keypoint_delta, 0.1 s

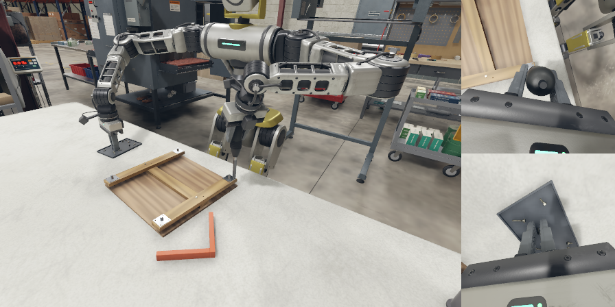R -450 466 864, 0 100 0, -71 0 71, 9. L 28 300 651, -17 91 38, 91 0 42, 36. Base. Camera 481, 2 48 88, 100 -4 0

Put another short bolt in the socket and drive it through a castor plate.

R500501500494500506506500494 L500505500491500496509500504 B500500500
